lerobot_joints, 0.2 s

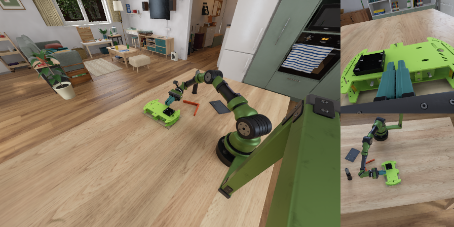R joints 30 72 11 59 11 123 4, 490 -23 64, -7 98 -21, 100 7 0, 6. Camera 37 439 553, 50 -54 -67, -73 -68 0
{"j1.pos": 30.3, "j2.pos": 71.9, "j3.pos": 10.7, "j4.pos": 58.8, "j5.pos": 10.7, "j6.pos": 122.8, "j7.pos": 3.8, "grip.pos": 6}

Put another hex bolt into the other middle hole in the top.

{"j1.pos": 30.3, "j2.pos": 72.0, "j3.pos": 10.7, "j4.pos": 58.8, "j5.pos": 10.7, "j6.pos": 122.7, "j7.pos": 3.8, "grip.pos": 22}
